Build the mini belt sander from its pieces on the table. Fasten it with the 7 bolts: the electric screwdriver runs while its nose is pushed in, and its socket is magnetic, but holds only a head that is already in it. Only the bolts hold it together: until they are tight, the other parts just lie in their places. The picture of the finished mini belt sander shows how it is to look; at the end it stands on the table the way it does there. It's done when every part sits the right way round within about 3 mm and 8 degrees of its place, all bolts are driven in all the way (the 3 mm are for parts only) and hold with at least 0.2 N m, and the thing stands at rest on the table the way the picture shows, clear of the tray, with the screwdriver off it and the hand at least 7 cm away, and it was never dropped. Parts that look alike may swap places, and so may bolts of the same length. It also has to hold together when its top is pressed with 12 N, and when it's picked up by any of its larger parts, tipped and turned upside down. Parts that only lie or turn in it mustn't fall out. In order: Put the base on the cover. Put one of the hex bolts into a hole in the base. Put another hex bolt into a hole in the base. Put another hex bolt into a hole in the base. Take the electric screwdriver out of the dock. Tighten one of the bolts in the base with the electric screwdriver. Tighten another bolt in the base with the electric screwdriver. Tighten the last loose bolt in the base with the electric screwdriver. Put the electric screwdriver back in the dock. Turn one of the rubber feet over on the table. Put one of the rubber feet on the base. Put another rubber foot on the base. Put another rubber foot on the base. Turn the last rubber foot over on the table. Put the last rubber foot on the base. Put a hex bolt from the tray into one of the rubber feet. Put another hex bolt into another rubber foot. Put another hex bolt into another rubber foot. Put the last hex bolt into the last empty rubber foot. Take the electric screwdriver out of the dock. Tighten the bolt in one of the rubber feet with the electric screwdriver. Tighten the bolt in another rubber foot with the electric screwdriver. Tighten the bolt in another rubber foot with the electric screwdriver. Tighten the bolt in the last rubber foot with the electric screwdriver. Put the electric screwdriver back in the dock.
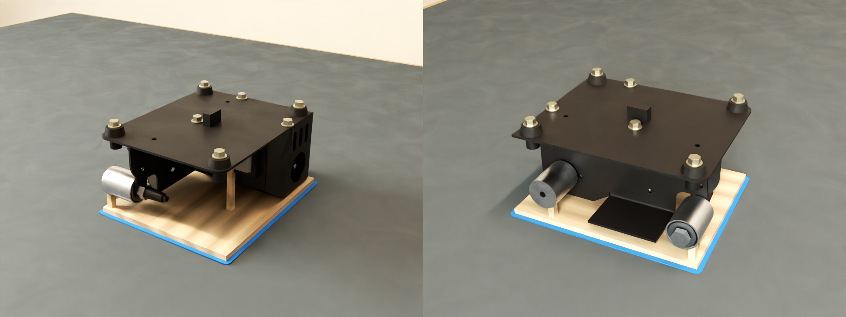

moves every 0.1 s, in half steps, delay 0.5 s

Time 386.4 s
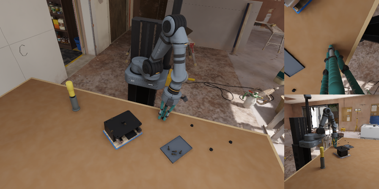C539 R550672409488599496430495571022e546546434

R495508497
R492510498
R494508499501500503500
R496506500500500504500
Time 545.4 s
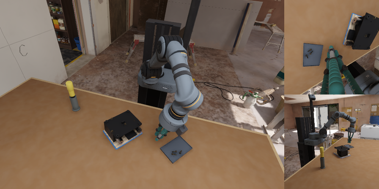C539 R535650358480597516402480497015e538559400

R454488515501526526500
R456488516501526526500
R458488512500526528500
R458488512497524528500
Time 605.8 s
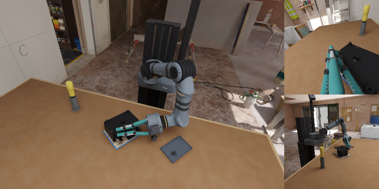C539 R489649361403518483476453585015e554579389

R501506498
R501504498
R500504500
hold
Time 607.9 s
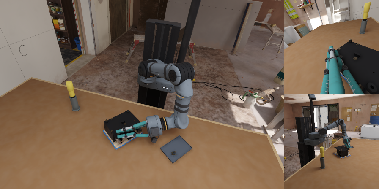C539 R490652361403518483476453585015e553582390

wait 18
R500500500500500500515
R500500500500500500505
hold
hold
hold
hold
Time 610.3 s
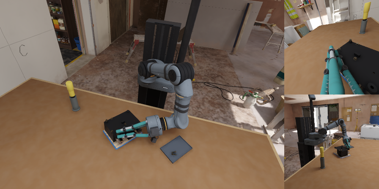C539 R490652361403518483476453585015e553582389

hold
hold
hold
hold
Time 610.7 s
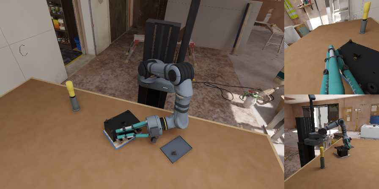C539 R490652361403518483476453585020e553582389

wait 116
R500494500
R500482500
R509468501500500496500
R521458500501500487500
R539464500500502477500
R554478499500502468500
R563492495502502464500
R561498494502504464500
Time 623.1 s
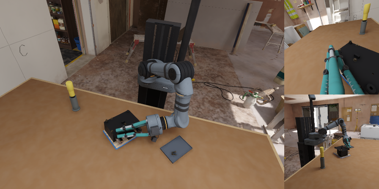C539 R490649361403519483476453585020e553581390

R560502496502504464500
R560502496502504462500
R562504497502506462500
R560506496503506463500
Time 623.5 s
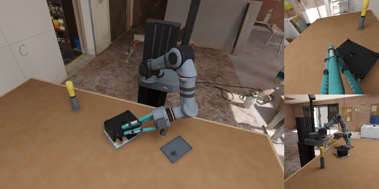C539 R499643361409537484468458585020e552567399

R560510496503504463500
R562510497504506461500
R561512499503506463500
R559516498503506463500
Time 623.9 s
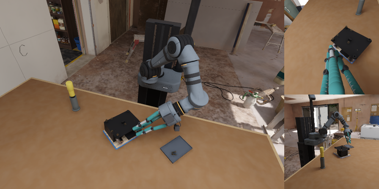C539 R514643360424563487460468586020e549557407

R558520497504506461500
R559522495504506461500
R560530496506506462500
R559538498505508464500
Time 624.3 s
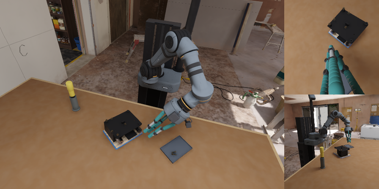C539 R526645359441580491455477586020e547555409

R553552496506506466500
R543566498506506471500
R528570500502504480500
R511562502502502489500
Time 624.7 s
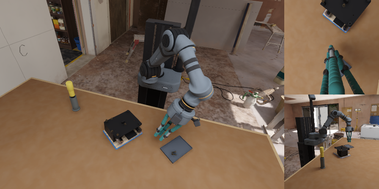C539 R539649358465593495454487588020e544554409

R501544503
R497530501
R499516502
R499506502
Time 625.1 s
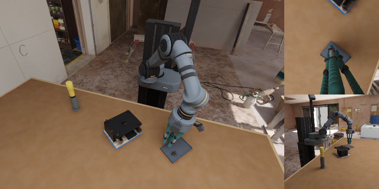C539 R550661357486599500456493589020e542557405

hold
hold
hold
hold
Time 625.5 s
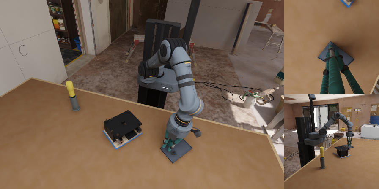C539 R551669357489599501456494590020e542561401

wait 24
R500504500
R500510500
R498514499
R497512501
R497508501
R500506500
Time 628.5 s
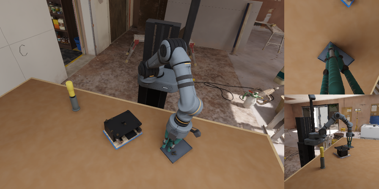C539 R550670357489599501456494590020e542561401

R503502499
R505500499
R510500499
R514500499
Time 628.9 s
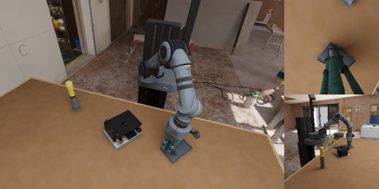C539 R550672357489599501456494590020e542562400

R517500498
R517500498
R514500499
R512500500
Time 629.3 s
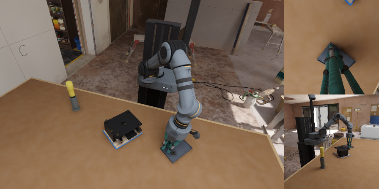C539 R551673357489599501456494590020e542563399

R509500501
R507500500
hold
hold
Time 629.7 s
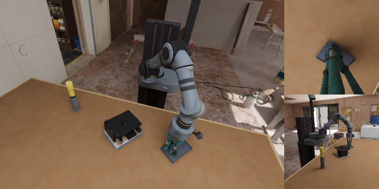C539 R554673357489599501456494590020e545563399

hold
hold
hold
hold
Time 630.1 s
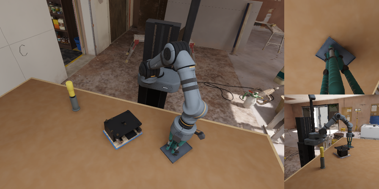C539 R556673357489599501456494590020e546563399

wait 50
R500496500
R500490500
R500486500
R500486500
R500490500
R500492500
hold
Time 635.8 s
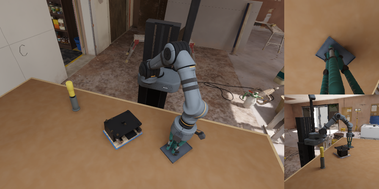C539 R556672357489599501456494590020e546563399

hold
hold
hold
hold
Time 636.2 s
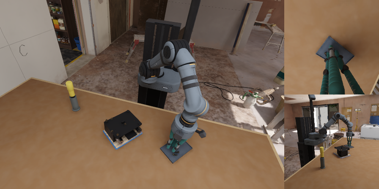C539 R556670357489599501456494590020e545562400

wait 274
R499500495500502500500
R497500485500504500500
R495500474500508500500
R493500468500510500500
R494502471
R497504482500504500500
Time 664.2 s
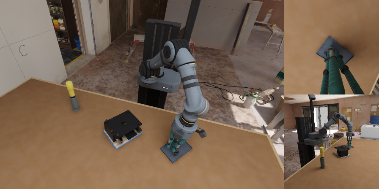C539 R556669357489599501456494590020e545562400

hold
R499500497
hold
hold
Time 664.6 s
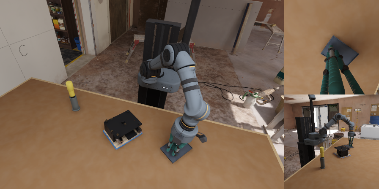C539 R555669351489599502461494592020e545564397

hold
hold
hold
hold
hold
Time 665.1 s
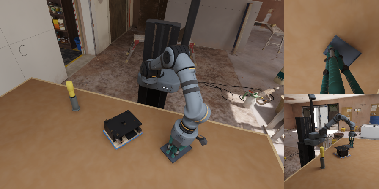C539 R555670349489599502462494592020e545566395

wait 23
R500504500
R501508503
R501512503
R501512503
R500510500
R500506500
R502504501
R504502500
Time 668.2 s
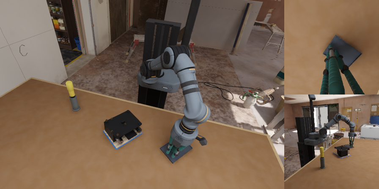C539 R555670350489599502462494592020e545566395

R507500500
R508498498
R505500499
R503500499
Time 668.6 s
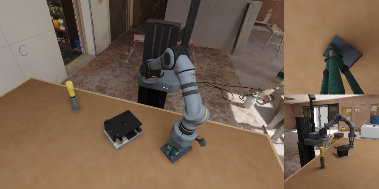C539 R555672350489599502462494592020e546567395

hold
R502500501
hold
hold
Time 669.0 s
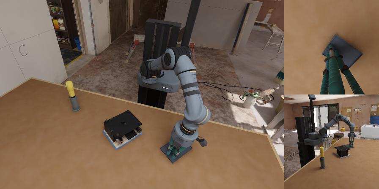C539 R556673350489599502462494592020e547567395

hold
hold
hold
hold
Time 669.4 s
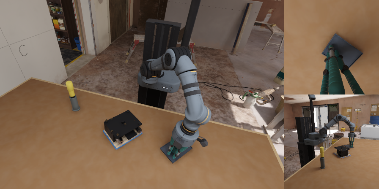C539 R556673350489599502462494592020e547567395

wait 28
R500500500499500497500
R500500500498500492500
R497500501498500487500
R497500501498500487500
R498502499499500490500
R501502498500500493500
hold
R497500501499500497500
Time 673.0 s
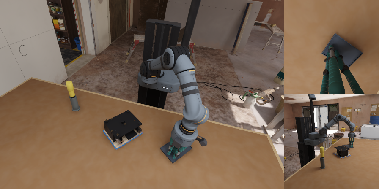C539 R556673350493600501462497593020e546567395

hold
R500500500500500500490
hold
hold
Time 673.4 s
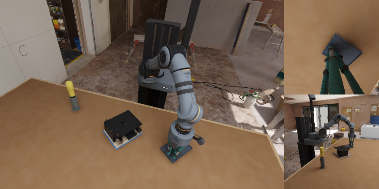C539 R556673350499600500462500593020e542566396

hold
hold
R500500500500500500495
hold
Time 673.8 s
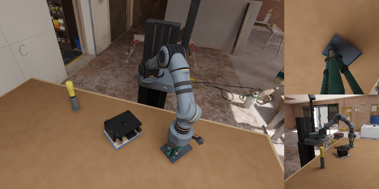C539 R556673350500600500462500592015e541566396

hold
hold
hold
hold
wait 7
